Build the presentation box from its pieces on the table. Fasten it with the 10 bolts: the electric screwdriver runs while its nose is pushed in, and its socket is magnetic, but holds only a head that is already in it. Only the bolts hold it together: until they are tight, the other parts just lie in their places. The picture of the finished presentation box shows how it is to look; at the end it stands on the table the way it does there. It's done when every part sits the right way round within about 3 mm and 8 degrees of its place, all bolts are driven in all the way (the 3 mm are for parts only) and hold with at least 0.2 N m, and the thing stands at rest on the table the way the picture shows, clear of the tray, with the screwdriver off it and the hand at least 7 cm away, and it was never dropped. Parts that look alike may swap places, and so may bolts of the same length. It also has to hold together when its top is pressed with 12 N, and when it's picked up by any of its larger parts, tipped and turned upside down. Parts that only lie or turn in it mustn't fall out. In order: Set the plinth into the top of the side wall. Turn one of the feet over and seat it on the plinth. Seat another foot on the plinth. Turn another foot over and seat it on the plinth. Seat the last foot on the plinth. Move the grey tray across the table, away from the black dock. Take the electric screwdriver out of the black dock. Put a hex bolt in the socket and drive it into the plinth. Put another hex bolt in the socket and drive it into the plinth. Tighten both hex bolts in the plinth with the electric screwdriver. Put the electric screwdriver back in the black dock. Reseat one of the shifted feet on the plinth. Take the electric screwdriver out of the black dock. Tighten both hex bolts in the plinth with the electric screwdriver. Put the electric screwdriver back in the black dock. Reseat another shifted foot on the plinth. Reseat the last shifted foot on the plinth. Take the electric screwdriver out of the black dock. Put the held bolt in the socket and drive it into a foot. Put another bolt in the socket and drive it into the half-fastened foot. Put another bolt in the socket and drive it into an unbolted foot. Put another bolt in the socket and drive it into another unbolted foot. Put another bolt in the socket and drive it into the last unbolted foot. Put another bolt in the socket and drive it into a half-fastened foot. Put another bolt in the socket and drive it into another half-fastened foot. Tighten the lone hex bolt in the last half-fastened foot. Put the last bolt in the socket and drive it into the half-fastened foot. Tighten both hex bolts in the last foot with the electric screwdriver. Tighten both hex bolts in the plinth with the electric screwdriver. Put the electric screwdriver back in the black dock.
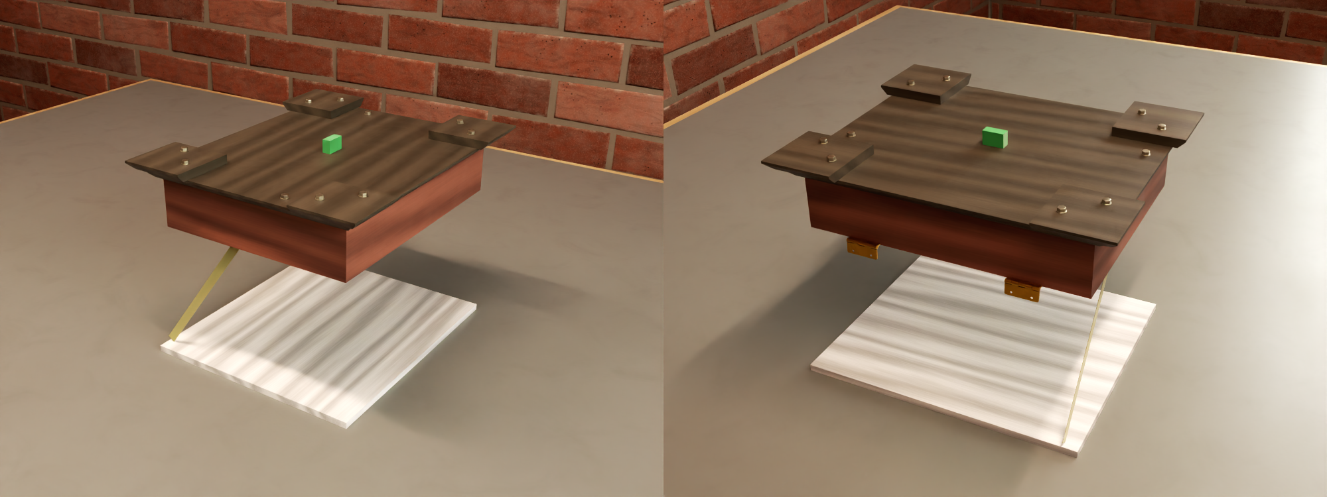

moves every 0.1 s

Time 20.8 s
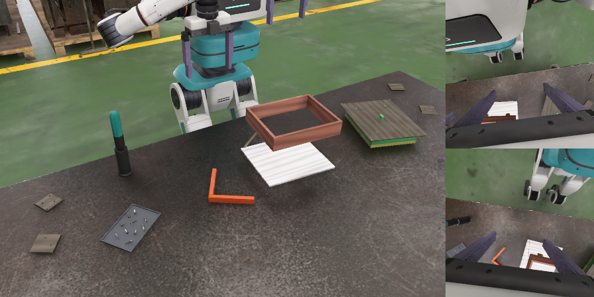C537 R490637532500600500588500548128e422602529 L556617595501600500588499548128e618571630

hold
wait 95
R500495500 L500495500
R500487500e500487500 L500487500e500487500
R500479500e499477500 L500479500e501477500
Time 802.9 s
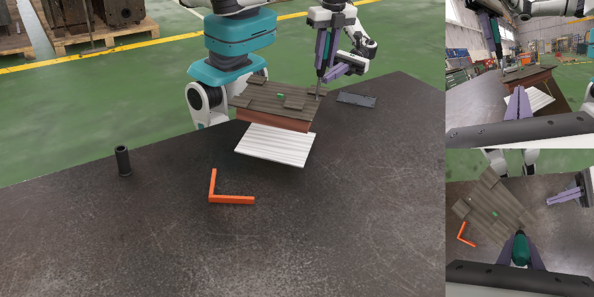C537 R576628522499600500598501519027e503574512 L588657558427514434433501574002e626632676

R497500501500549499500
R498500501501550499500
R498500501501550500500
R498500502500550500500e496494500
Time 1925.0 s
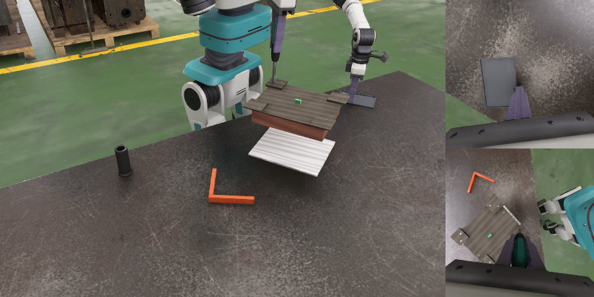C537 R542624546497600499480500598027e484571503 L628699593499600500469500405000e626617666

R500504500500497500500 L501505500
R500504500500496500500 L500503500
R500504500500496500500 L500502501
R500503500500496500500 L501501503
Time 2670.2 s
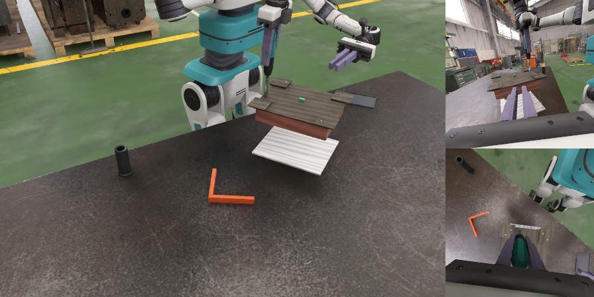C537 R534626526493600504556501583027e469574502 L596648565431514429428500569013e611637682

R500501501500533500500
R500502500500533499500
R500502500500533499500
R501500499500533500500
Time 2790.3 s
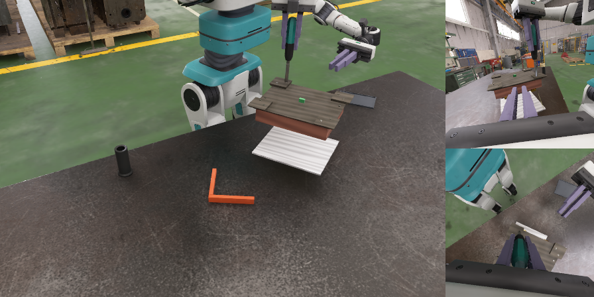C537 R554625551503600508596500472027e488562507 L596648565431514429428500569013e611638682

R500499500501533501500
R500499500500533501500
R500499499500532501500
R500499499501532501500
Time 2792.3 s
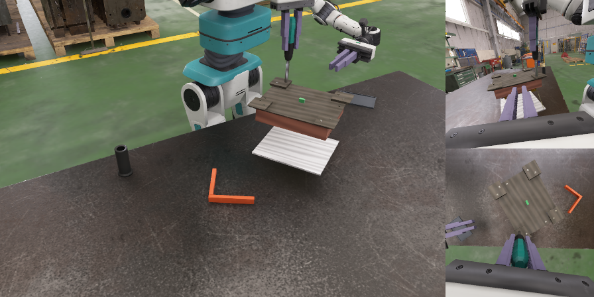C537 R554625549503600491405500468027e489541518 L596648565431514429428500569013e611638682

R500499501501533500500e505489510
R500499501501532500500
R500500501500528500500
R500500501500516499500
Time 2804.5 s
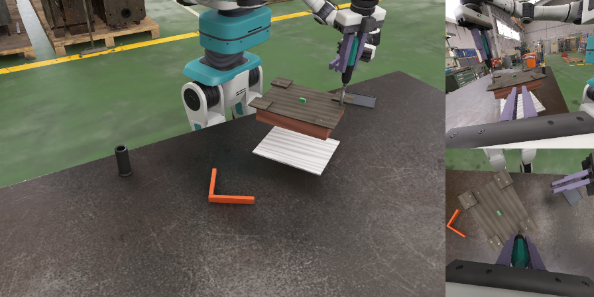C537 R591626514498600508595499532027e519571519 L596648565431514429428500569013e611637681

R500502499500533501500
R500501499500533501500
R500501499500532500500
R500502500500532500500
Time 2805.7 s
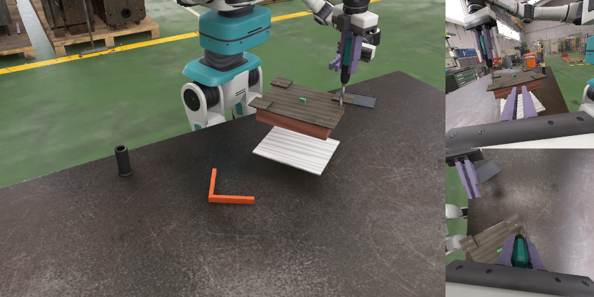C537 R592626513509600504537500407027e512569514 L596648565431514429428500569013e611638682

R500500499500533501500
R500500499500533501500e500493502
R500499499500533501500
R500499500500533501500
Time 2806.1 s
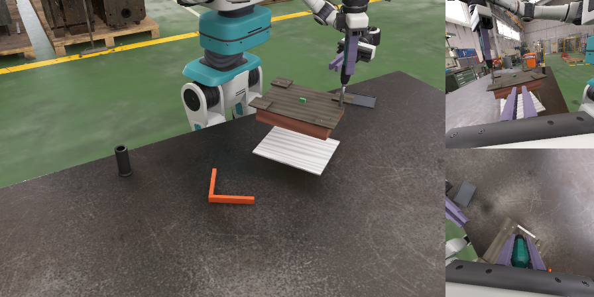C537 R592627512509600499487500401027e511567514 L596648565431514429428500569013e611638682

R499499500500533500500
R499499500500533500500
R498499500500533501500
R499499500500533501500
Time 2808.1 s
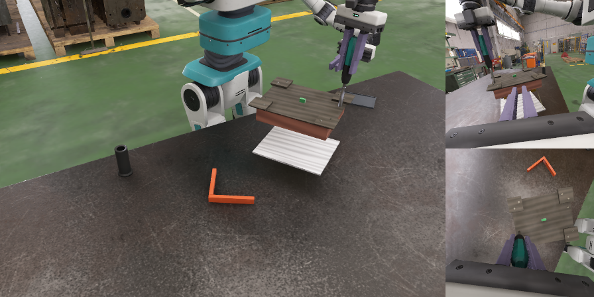C537 R591627513493600493434500575027e521562523 L596648565431514429428500569013e611638682

hold
R499500501501500500500
hold
hold
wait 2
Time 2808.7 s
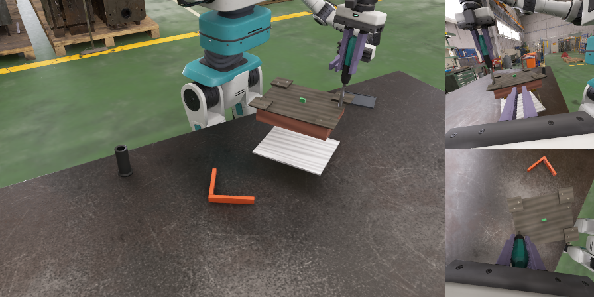C537 R590627513493600493434501575027e520562523 L596648565431514429428500569013e611638682

R500500501501497500500
R500499500501480500500
R501499500501461500500
R501499500501452500500
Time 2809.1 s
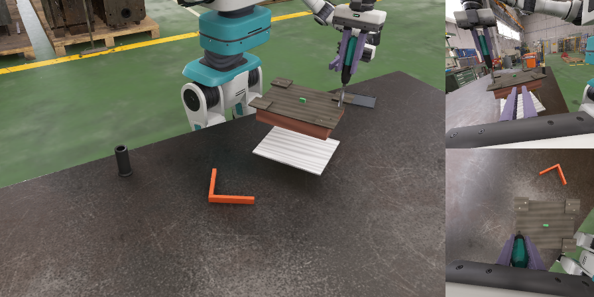C537 R591627512496600492414501552027e519562522 L596648565431514429428500569013e611638682

R501499501501450500500
R501500501501450501500
R501500501501450501500
R501500501501450501500
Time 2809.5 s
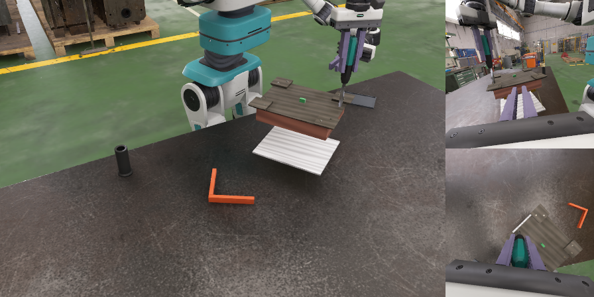C537 R591627512502599490403500478027e515563518 L596648565431514429428500569013e611638682

R501500501501450501500
R500499501501450501500e492503493
R500499501501449500500
R500499501501449501500
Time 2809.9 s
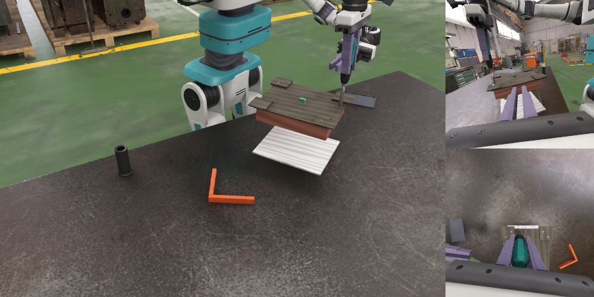C537 R592627512508600495446500416027e512565515 L596648565431514429428500569013e611637681

R500499501501450501500
R499499501500450501500
R499499501500450500500
R499499501500450500500
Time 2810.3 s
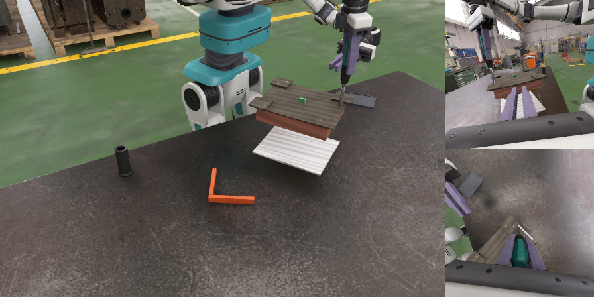C537 R592627513509600502520500402027e511568514 L596648565431514429428500569013e611637681

R499499501500450501500
R499499501499449501500
R498499501499449500500
R498499500500450500500
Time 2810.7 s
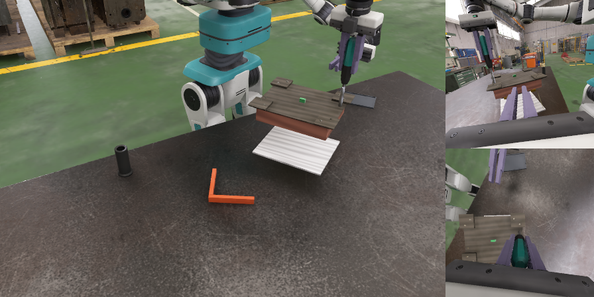C537 R592627513505600507583500444027e514570515 L596648565431514429428500569013e611637681

R499499500500450501500
R499500500499449501500
R499500500499449500500
R498500499499450500500
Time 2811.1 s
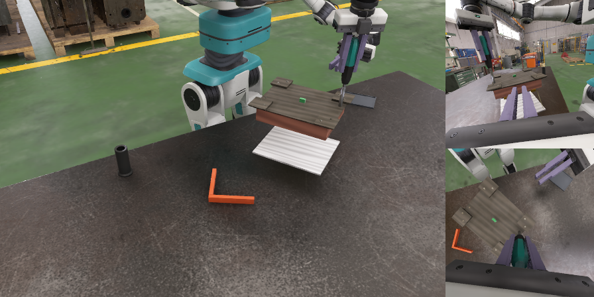C537 R592627513498600509598501518027e519572518 L596648565431514429428500569013e611637681

R499500499499450500500
R499500499499450500500
R500500498499452500500
R500500498500469500500
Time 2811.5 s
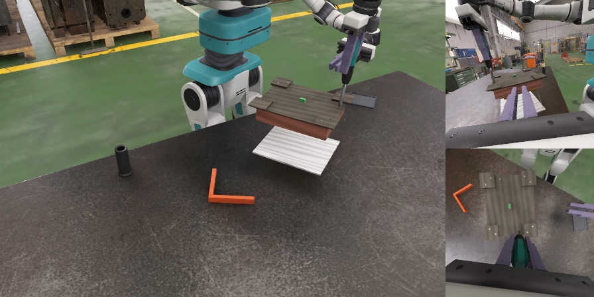C537 R591627513492600505560501580027e523572521 L596648565431514429428500569013e611637681

R500500499500489500500
R500500500499498499500
hold
R501500499
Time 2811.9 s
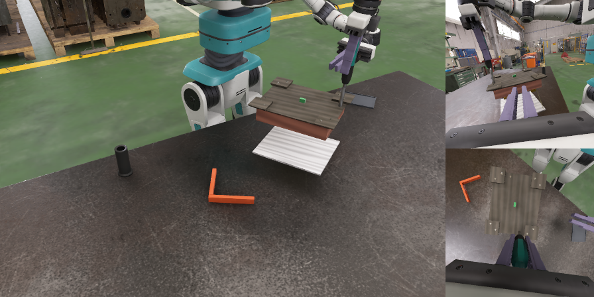C537 R591627513492600504551500586027e522572521 L596648565431514429428500569013e611637681

R501500499500500500500
hold
hold
hold
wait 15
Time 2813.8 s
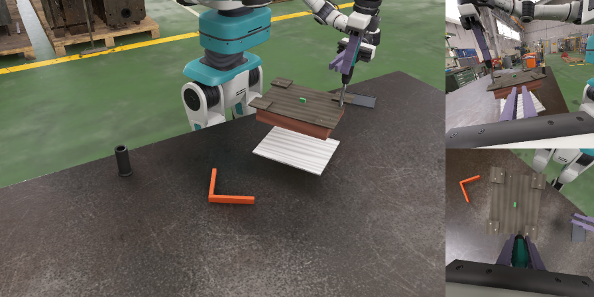C537 R591627513492600505551500586027e523572521 L596648565431514429428500569013e611637681

hold
hold
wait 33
R501500500499501500500
R501499500499517500500
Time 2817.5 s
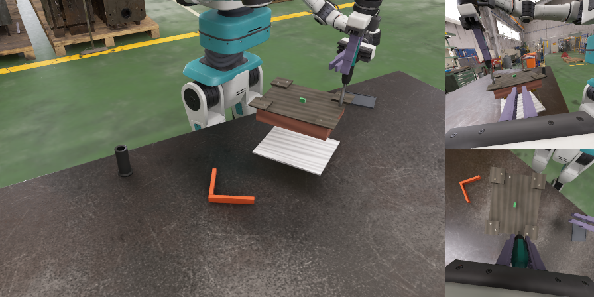C537 R591627513492600504555501584027e523572522 L596648565431514429428500569013e611637681

R501499500499538499500
R501499500500549499500
R501499500500551499500e489497492
R501499500499551500500
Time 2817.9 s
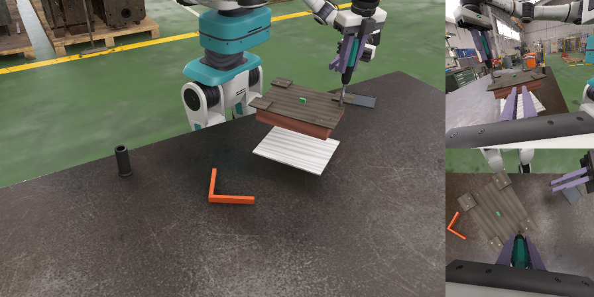C537 R591627513497600509597500526027e520571519 L596648565431514429428500569013e611637681

R501499500499552500500
R501499499499552500500
R501499498499551500500
R500499498499551500500
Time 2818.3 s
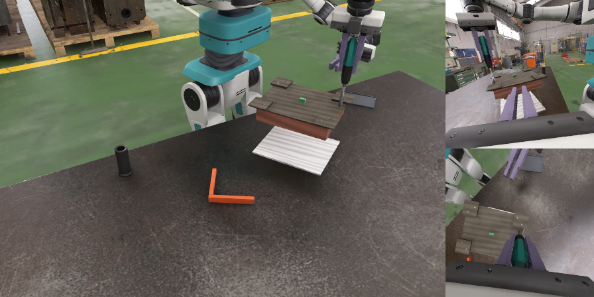C537 R592627513504600508586500450027e516571516 L596648565431514429428500569013e611637681

R500499498499551500500
R500499498499551500500e492493497
R500499498499552501500
R499499498499552501500
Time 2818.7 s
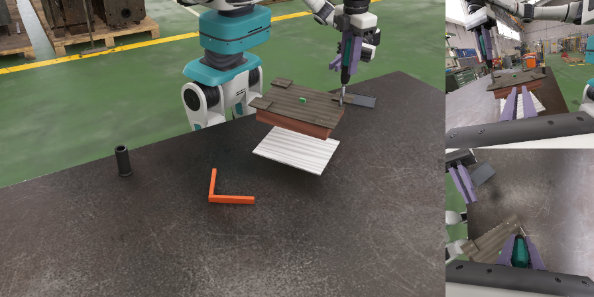C537 R592627513509600502525500403027e512569514 L596648565431514429428500569013e611637681

R499499499499551501500
R498499498500551500500
R498499498500551501500e501491504
R498499499500551501500
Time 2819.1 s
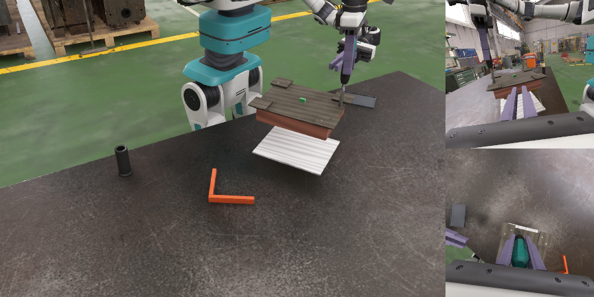C537 R592627512508600496450500414027e511566515 L596648565431514429428500569013e611637681

R498499500500551501500
R498499501500551501500
R499499501500550501500
R499499502500534501500
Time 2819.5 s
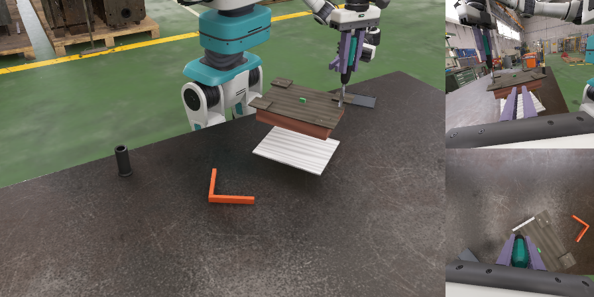C537 R591627512503600491404500470027e514563517 L596648565431514429428500569013e611637681

R499499502500513501500
R499499501501502500500
hold
hold
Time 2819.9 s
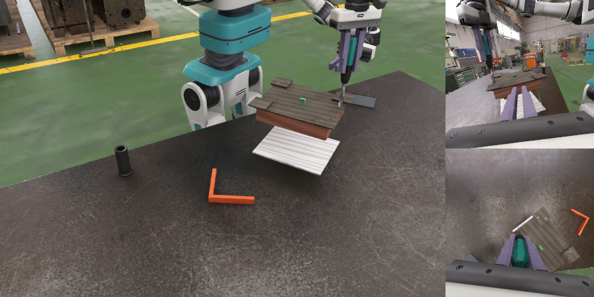C537 R591627512503600490403500475027e515563518 L596648565431514429428500569013e611637681

R500500501
hold
R500501501
R499502501
hold
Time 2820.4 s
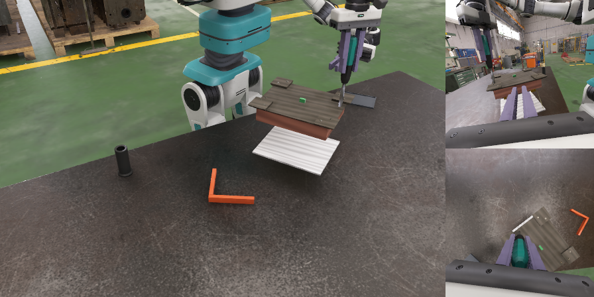C537 R591627512502599490403500475027e515563518 L596648565431514429428500569013e611637681

hold
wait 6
R500503500
hold
R500503500
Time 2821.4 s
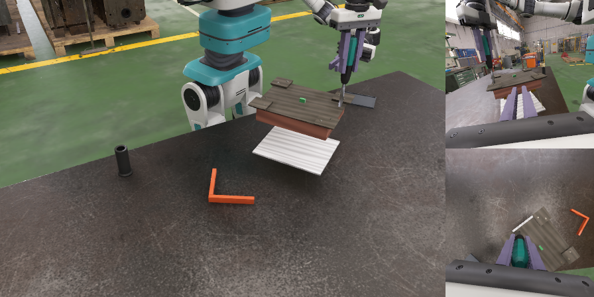C537 R591627512502600491403500475027e515563518 L596648565431514429428500569013e611637681

hold
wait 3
R500503500501498500500
R500503501501484501500
R501503501500468501500
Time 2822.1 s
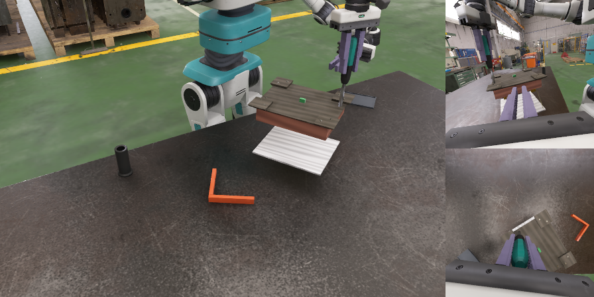C537 R591627512503600491409499459027e515563518 L596648565431514429428500569013e611637681

R500503501501461500500
R500503500501459500500
R500503501501458501500
R500503501501459501500
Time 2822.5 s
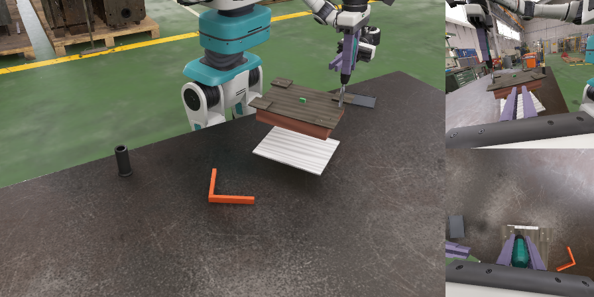C537 R592627512508600495449499414027e512565515 L596648565431514429428500569013e611637681

R499503501501459501500
R499503501500458501500
R499503501500458501500
R499503500501461501500
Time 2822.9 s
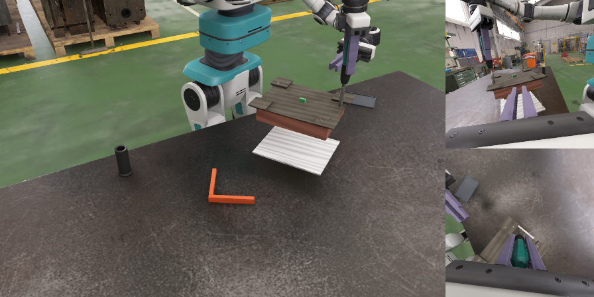C537 R592627513509600500509499400027e511568514 L596648565431514429428500569013e611637681

R499503500501475501500
R499503500500490501500
hold
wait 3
R499500499
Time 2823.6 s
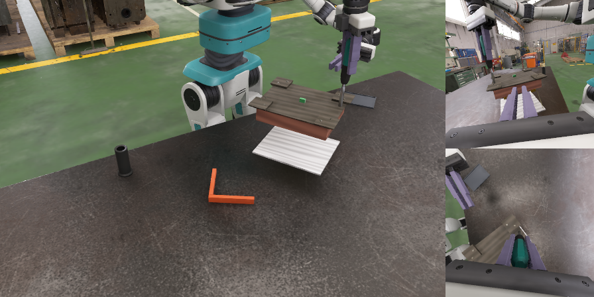C537 R592627513509600501525499403027e512569514 L596648565431514429428500569013e611637681

R499499499
hold
hold
hold
hold
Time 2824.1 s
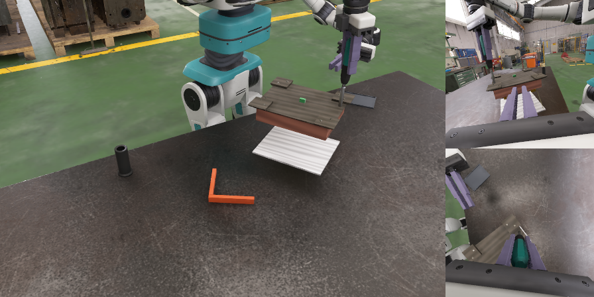C537 R592627513509600502525500403027e512569514 L596648565431514429428500569013e611637681

R499499500500499500500
R499499500500484501500
R499499500500465501500e504500503
R498499501500456501500
